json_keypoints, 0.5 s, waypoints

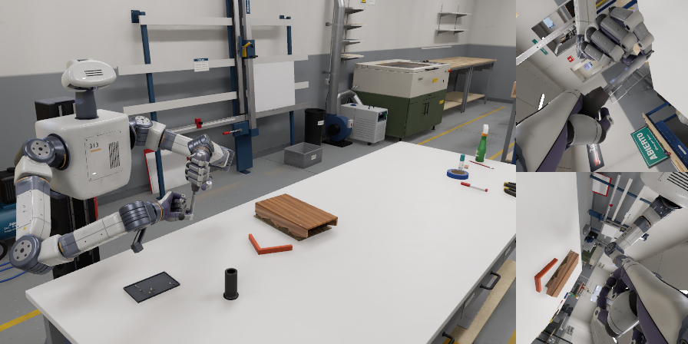R 563 -33 234, 58 78 -24, -80 60 0, 0, tips 19 41 106, 19 54 107, 7 44 66, -10 42 58, -22 40 53. L 634 -31 351, 96 -24 -16, 25 97 3, 0, tips 35 -64 103, 20 -39 66, 5 -37 67, -9 -31 65, -22 -29 63. Base. Camera 1391 -1005 815, -50 80 -33, 85 53 3
{"right": {"points": [494.0, -126.6, 263.3, 571.4, -39.0, 234.3, 555.3, -27.1, 234.3], "thumb": [18.7, 40.9, 105.8], "index": [18.9, 53.9, 107.2], "middle": [6.8, 44.3, 65.7], "ring": [-9.8, 41.8, 58.4], "little": [-21.8, 40.4, 53.1]}, "left": {"points": [518.9, -2.5, 369.9, 636.4, -21.3, 351.2, 631.5, -40.7, 350.7], "thumb": [34.6, -64.3, 102.7], "index": [20.0, -39.0, 66.3], "middle": [5.5, -37.1, 66.8], "ring": [-9.0, -31.2, 64.5], "little": [-21.6, -29.5, 63.2]}, "base": [0.0, 0.0, 0.000]}

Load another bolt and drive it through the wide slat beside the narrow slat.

{"right": {"points": [493.6, -127.5, 263.4, 571.0, -39.9, 234.5, 555.0, -28.0, 234.5], "thumb": [17.8, 41.9, 104.7], "index": [19.4, 51.6, 105.8], "middle": [6.7, 44.4, 65.3], "ring": [-9.9, 41.9, 58.4], "little": [-21.7, 41.4, 52.5]}, "left": {"points": [523.9, 6.5, 369.2, 637.6, -29.8, 353.5, 629.9, -48.3, 353.2], "thumb": [34.4, -65.8, 102.2], "index": [21.1, -44.6, 57.6], "middle": [5.4, -44.9, 60.9], "ring": [-10.3, -42.1, 55.3], "little": [-21.9, -40.5, 47.3]}, "base": [0.0, 0.3, 0.000]}
